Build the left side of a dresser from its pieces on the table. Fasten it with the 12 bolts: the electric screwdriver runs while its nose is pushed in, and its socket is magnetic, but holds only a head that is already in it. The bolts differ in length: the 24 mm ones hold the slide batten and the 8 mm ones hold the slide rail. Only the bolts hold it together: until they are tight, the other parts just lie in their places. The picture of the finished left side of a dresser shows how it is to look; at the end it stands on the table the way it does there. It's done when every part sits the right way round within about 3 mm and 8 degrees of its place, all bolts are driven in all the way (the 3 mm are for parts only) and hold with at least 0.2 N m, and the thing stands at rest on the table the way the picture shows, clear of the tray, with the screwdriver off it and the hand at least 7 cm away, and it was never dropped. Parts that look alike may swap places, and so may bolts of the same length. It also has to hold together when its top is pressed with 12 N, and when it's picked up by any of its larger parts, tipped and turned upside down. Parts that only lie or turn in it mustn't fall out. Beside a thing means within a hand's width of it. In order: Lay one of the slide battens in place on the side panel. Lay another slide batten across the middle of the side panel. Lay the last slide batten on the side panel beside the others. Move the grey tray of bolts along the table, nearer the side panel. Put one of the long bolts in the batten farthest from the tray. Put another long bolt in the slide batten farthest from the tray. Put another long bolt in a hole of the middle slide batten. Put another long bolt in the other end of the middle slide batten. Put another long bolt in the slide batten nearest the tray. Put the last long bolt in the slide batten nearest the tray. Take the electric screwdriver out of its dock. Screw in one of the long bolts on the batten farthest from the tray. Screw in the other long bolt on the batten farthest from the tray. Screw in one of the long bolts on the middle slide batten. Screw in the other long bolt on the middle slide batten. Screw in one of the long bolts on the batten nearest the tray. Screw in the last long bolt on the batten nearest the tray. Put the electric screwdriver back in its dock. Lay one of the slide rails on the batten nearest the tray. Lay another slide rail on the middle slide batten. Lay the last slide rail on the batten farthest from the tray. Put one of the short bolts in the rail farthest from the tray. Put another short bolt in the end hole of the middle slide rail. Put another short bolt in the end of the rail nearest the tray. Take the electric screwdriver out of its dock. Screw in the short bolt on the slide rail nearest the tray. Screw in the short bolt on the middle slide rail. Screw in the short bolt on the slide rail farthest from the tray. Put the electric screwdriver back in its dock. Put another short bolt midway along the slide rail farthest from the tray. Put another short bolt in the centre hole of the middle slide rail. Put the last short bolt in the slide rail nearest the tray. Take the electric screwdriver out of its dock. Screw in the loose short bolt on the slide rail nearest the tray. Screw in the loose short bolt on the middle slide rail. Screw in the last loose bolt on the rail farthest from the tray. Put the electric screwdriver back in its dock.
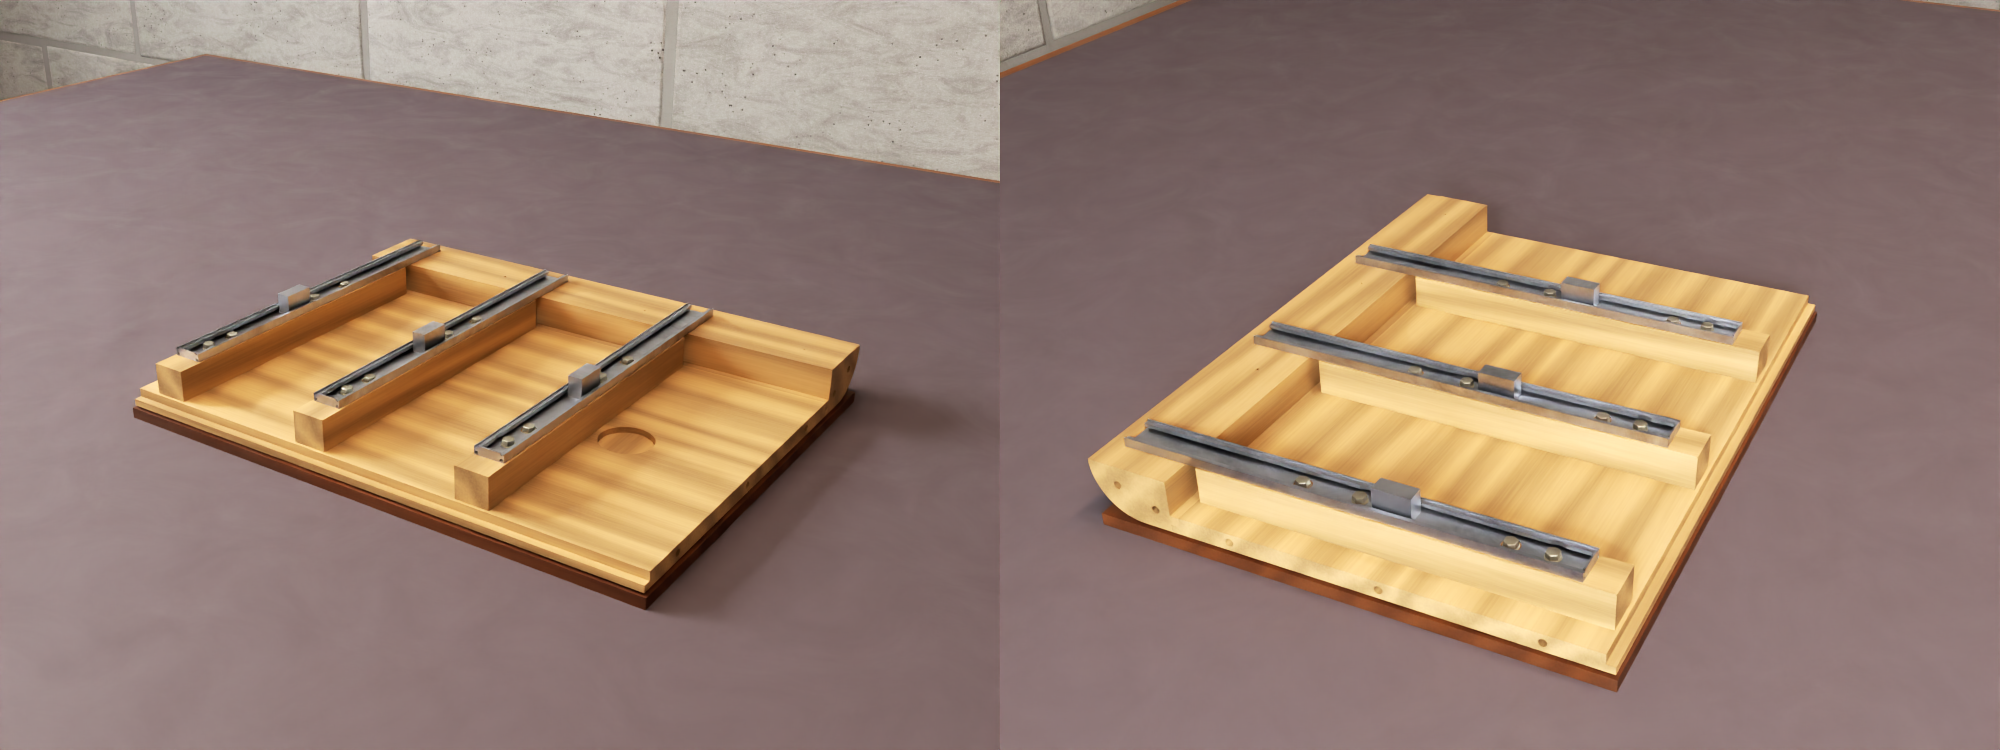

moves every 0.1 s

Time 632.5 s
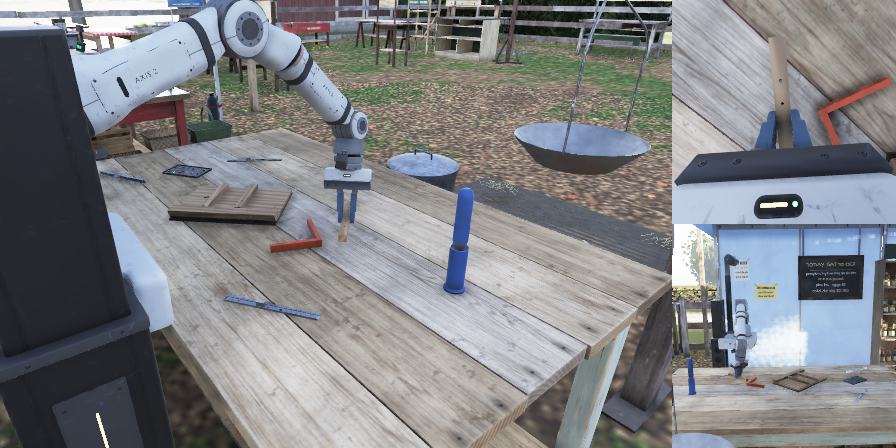C525 R507623517497597476401499511017e457510478

B538500500
B543500500
B547500500
B551500500
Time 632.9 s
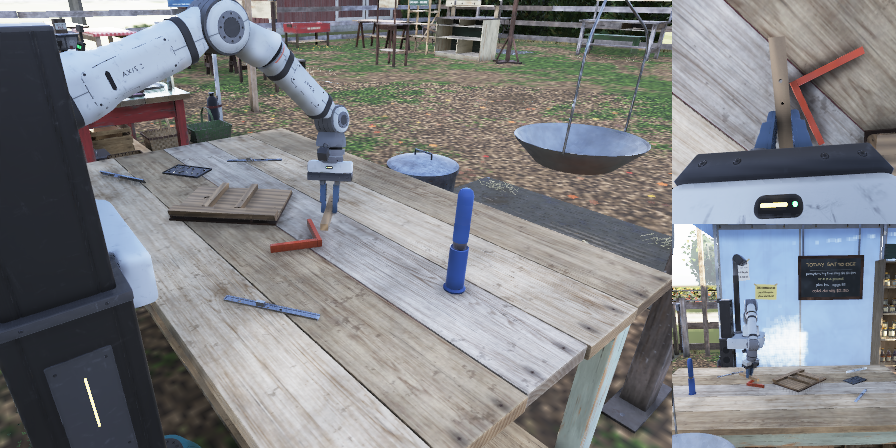C525 R496623532497597476401499511017e446510493

B554500500
B555500500
B555500500
B556500500
